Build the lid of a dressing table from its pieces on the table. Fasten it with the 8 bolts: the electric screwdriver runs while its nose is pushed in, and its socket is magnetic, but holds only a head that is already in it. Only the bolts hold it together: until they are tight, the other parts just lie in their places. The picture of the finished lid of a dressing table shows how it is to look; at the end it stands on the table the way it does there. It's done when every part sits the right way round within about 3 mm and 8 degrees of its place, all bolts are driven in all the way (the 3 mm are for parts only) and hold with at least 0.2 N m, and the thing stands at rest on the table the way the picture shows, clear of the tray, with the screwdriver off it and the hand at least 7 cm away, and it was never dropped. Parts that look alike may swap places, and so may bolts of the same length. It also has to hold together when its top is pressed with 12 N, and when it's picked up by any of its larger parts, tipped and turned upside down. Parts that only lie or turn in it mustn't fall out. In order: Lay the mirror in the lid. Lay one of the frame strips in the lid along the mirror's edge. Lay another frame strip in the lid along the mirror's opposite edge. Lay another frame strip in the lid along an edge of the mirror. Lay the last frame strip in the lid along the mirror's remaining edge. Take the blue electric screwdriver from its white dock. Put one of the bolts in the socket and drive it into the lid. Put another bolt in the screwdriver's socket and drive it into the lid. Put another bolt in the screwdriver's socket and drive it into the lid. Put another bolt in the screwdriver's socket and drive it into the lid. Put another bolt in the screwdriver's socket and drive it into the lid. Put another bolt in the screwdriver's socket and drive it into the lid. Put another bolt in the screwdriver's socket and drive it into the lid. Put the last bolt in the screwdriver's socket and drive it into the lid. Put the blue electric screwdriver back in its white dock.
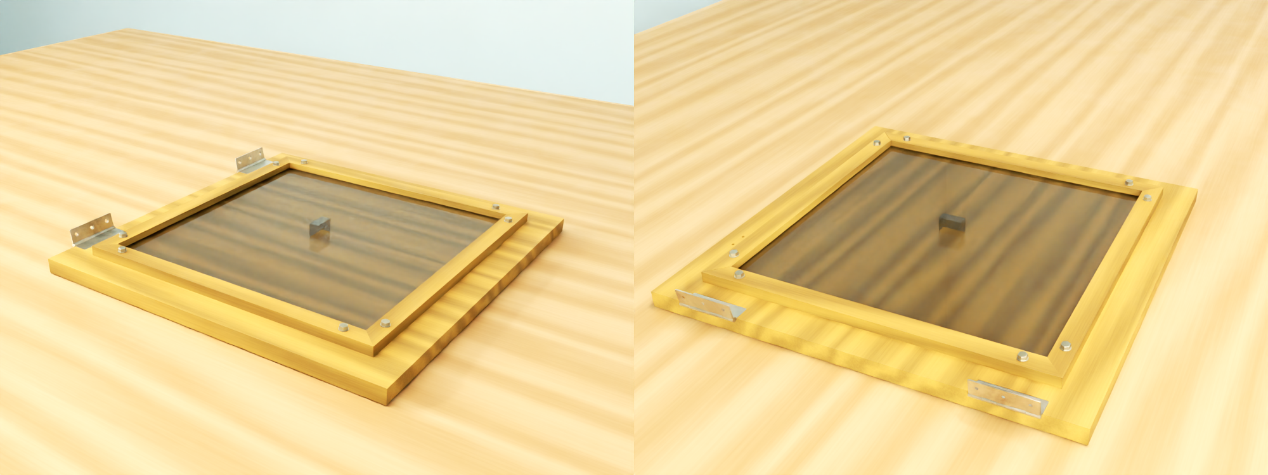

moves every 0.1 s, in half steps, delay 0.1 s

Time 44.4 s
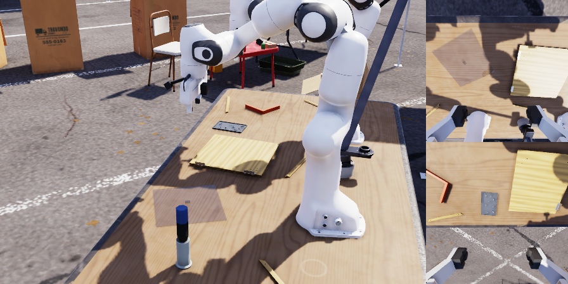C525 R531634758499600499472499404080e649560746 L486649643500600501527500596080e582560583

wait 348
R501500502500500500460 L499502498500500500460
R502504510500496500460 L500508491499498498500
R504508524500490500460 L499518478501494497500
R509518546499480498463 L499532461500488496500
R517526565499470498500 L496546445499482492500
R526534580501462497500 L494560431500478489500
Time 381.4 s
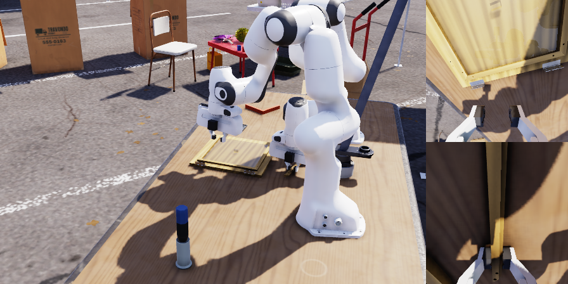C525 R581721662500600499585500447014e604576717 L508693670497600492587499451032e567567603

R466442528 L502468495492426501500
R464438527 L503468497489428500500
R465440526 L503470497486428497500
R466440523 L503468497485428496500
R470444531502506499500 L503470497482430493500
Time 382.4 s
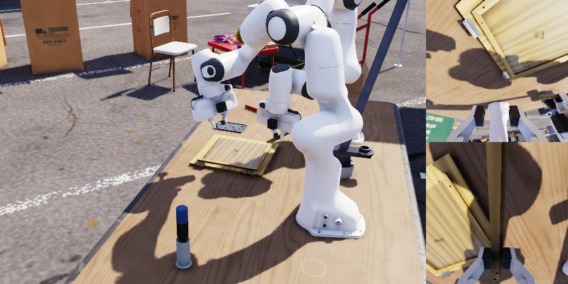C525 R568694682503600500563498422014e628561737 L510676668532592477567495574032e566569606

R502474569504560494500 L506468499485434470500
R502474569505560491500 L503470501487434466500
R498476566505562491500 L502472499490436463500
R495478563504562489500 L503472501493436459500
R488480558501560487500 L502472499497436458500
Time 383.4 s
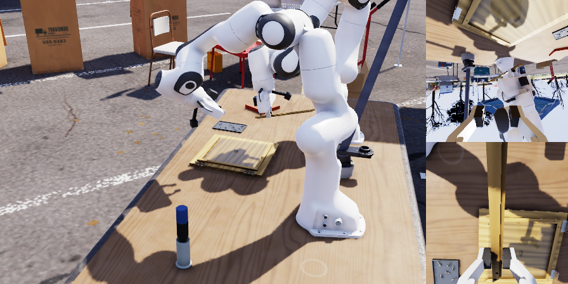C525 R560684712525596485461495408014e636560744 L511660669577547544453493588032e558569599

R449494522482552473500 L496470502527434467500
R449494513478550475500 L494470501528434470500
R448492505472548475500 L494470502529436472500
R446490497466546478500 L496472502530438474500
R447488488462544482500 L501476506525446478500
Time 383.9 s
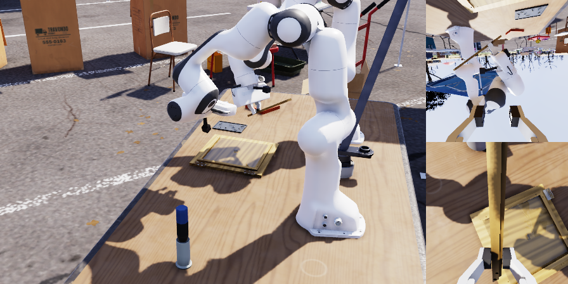C525 R547682715532581452423492436014e620562747 L510652670546512588412495547032e566564589

R452488479459542485500 L505480515519458483500
R454488474457542486500 L507490525510474489500
R455488472455540487500 L508498529
R455486472454540489500 L508500523502498499500
R457486471454542489500 L502500510
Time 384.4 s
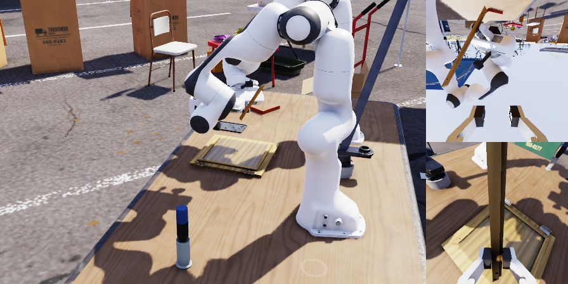C525 R534679708516552416405486473014e609565750 L512649676527500596404500527032e571562587

R455486472454542489500
R453486472454540489500
R453486472454540489500
R454486474454542489500
R460490467459536492500
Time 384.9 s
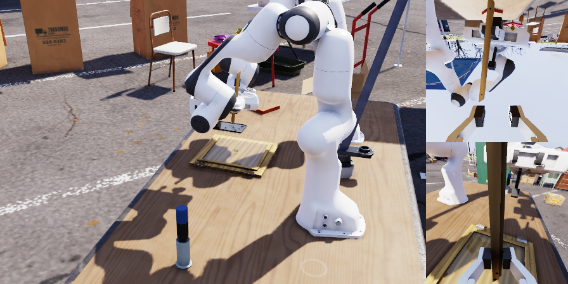C525 R522675701485514402401493515014e599570753 L512649676527500596404500527032e571562588

R466492456469526494500
R476496454481516497500
R488500462493508499500
R497502473
hold
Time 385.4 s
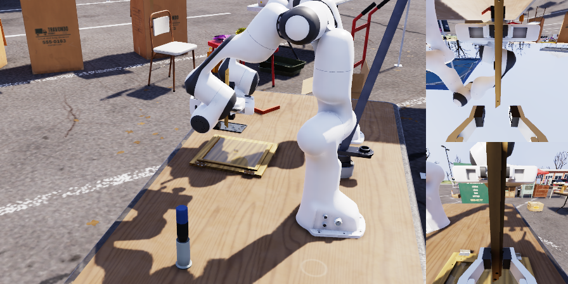C525 R516674692472500404404500528014e594573751 L512649676527500596404500527032e571562588

R502500495500500500500
hold
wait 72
L501500502500500500496
L503498512
L507496521498500501500
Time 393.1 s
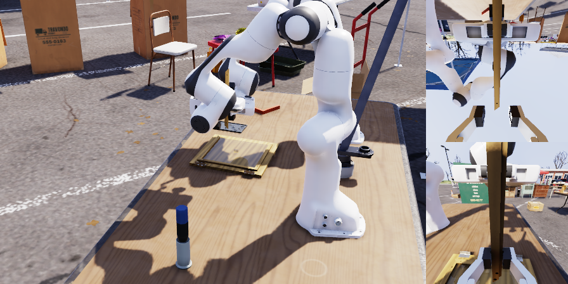C525 R516674692472500404404500528014e594573751 L512649676527500596404500527028e571562588

L513494534496500502500
L516492541496498502500
L514494542
L509496535498500501500
L507500527498500501500
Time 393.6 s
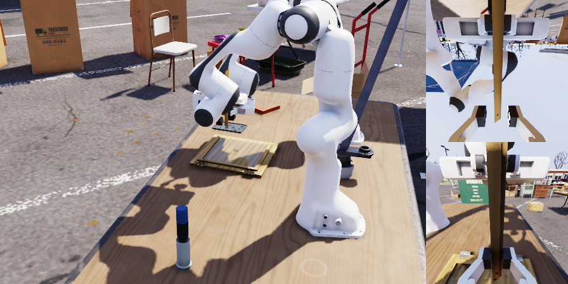C525 R516674692472500404404500528014e594573751 L515648685527502596404500527028e572562590

L505500522
L504502520
L506502519
L505500515
L501498513
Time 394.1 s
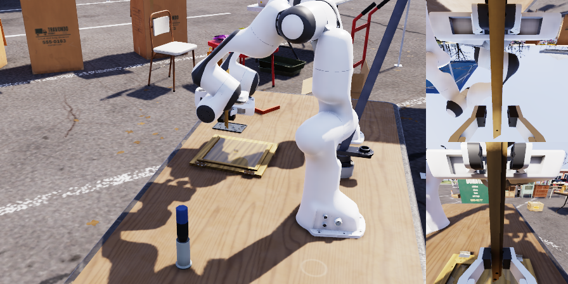C525 R516674692472500404404500528014e594573751 L516648691527503596404500527028e572563592

L501500508
L502500504
hold
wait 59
L499500503
hold
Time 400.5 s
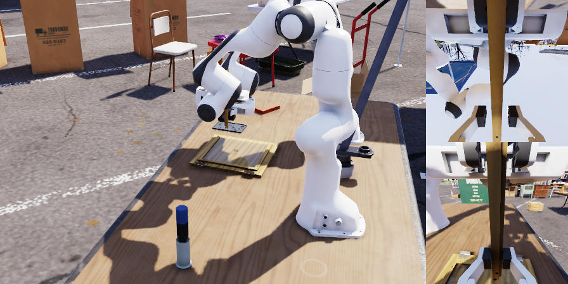C525 R516674692472500404404500528014e594573751 L516648692526503596404499526028e572563592

hold
L500500500500500500482
hold
hold
hold
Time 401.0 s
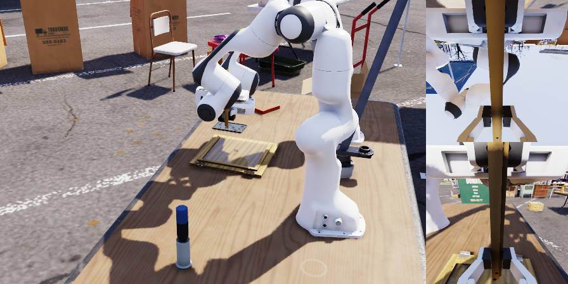C525 R516674692472500404404500528014e594573751 L516648693526503596404500526013e572563592

R500500500
L500500500500500500496
L500500500500500500505
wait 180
R500500500500500500518
hold
hold
hold
hold
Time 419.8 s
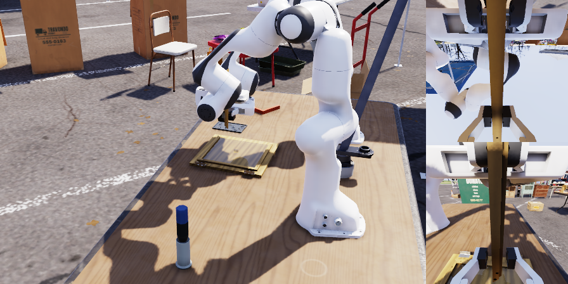C525 R516674692472500404404500528032e594573751 L516648693526503596404499526013e572563592

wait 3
R501500502
R503498512
R504498524
R510498544
R518500556
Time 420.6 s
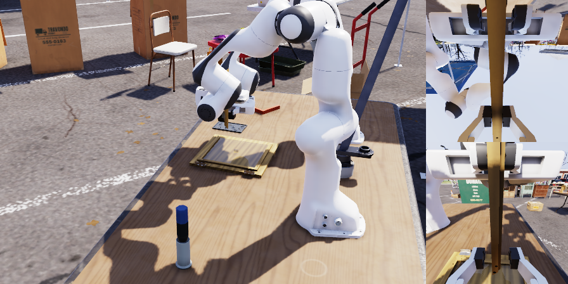C525 R517674696472500404404500528032e596572753 L516648693526503596404499527013e572563592

R513500545
hold
R502500499500498500500
R504500514504496500500 L500500496
R513500540511492500500 L496500486
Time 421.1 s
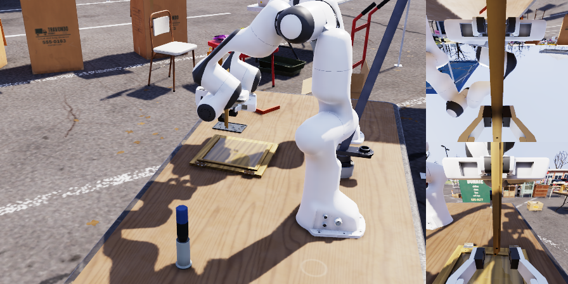C525 R519674703473501404404499527032e597572755 L516648693527503596404500527013e572563592

R522500567523486499500 L492502477498506501500
R528498584541476500500 L493506475495516504500
R529494592555466500500 L498512481492528508500
R529494597561460500500 L504518498489544509500
R530494600564460501500 L508524509485556511500
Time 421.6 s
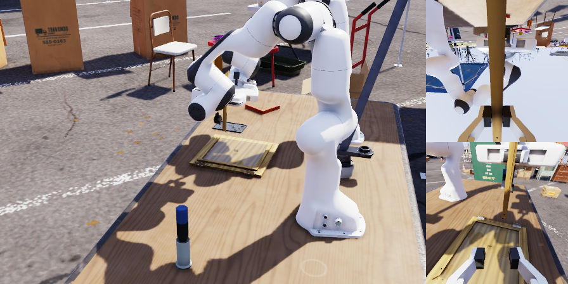C525 R526673724495537407400494504032e608566756 L516650688544509589411497545013e567565594

R533490606563462505500 L511528515484562513500e440532542
R534488609562462508500 L510528513487562515500
R535490611564462512500 L509528511489562514500
R534490609563460519500 L509528511489562516500
R532490608562460523500 L508526514490562517500
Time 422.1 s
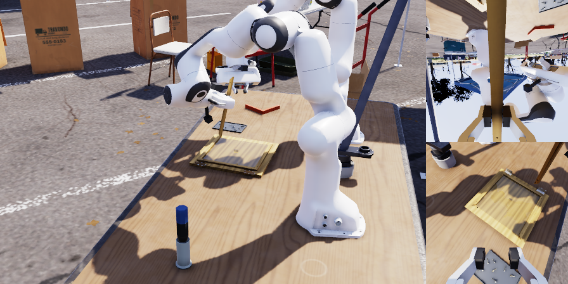C525 R535671752514580442406493467032e623561754 L518657691582527550449496586013e552575605

R528490605559462525500 L509526516493562518500
R522490602558462527500 L508524514495562519500
R519490594552464525500 L508524514498562520500
R517490580544470522500 L506526513498562520500
R516490561534478518500 L507528512500562520500
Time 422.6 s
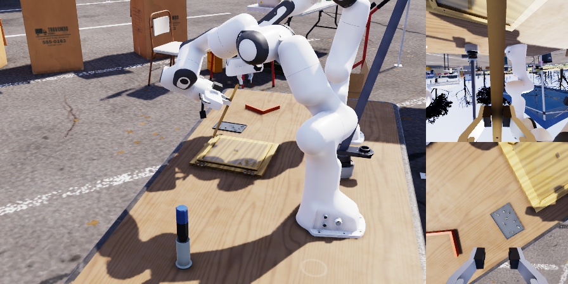C525 R541668777505599488423496437032e638559751 L520664694589545499503495600013e545588619

R510492539523484512500 L507526512502562521500
R505496522514492507500 L504524514506562519500
L505526515508564518500
R501498502503498501500 L505526515510564518500
L505524517512562517500
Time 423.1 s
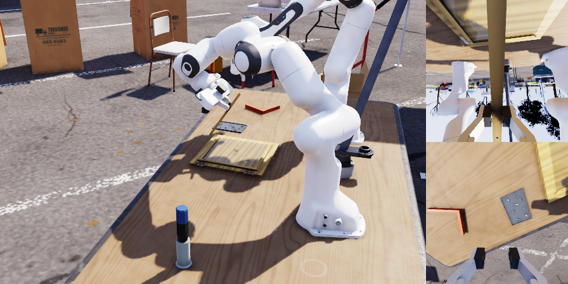C525 R543667783499600500428499431032e642559749 L520671697567560457557496582013e546599631

R500500500 L505524517513562516500
L507526517515564513500
L505522517518564512500
L506522519520562511500
L504524518521562508500
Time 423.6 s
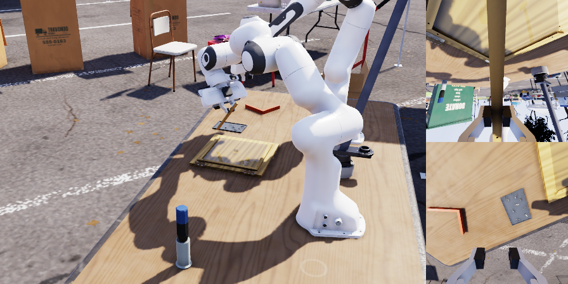C525 R543667783499600500428499431032e642559749 L521677701529573439592496538013e554597636

L504526520522564506500
L504526520521564504500
L505524522522562501500
L506524519523562499500
L506524519524562496500e524460474
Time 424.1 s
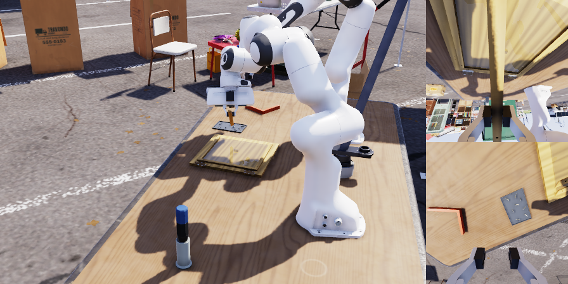C525 R543667783499600500428499431032e642559749 L521684706494584446598496482013e561589632

L507524521523562492500
L509522520520562491500
L508522518519562489500
L509522520519562488500
L506524519517560484500
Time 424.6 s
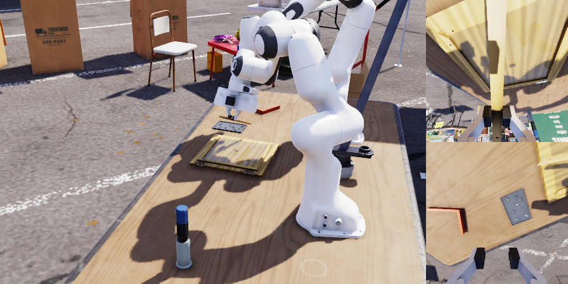C525 R543667783499600500428499431032e642559749 L522690712477593470572496431013e563583627

L509524520514560483500
L508524518512560482500
L508524518511562480500
L508524518508562479500
L508526518506560478500
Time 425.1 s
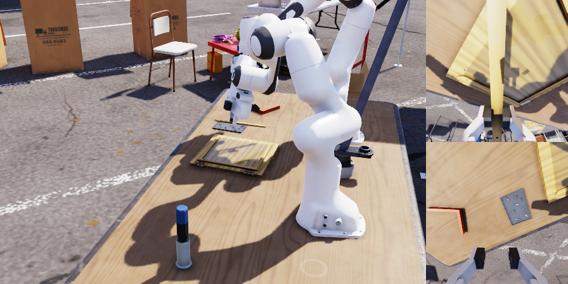C525 R543667783499600500428499431032e642559749 L524696717481598492523496403013e558583624

L508526518503560477500
L505524517503560477500
L507526517504554479500
L508528514504544483500
L507532510502530488500
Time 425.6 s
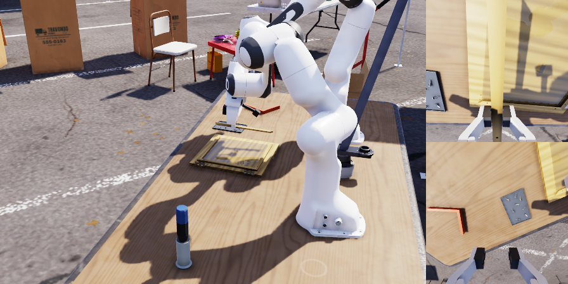C525 R543667783499600500428499431032e642559749 L526703721497600499472499404013e548589624

L501530506502514495500
L498524501501504497500
L497514499
hold
hold
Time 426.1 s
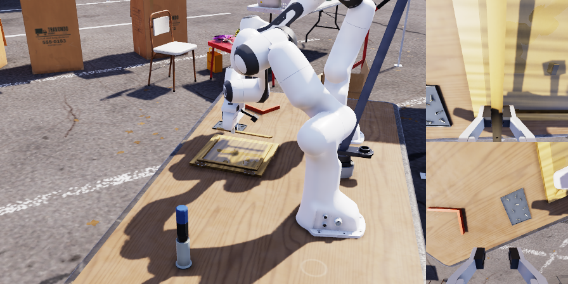C525 R543667783499600500428499431032e642559749 L526708722500600500466500406013e545593625

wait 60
L501502502
L501508508
L505518515
L509530525499502498500
L511536530
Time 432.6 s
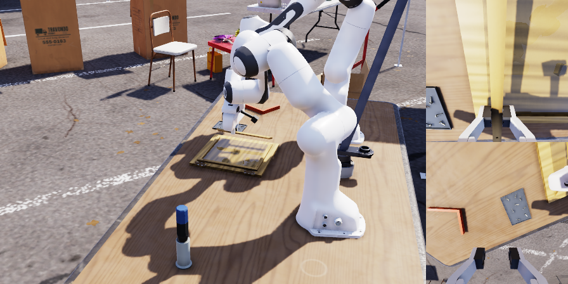C525 R543667783499600500428499431032e642559749 L527711725501600500465500406013e545596628

L507538527499500498500
L505530522
L503522512
L502514506
L500512500
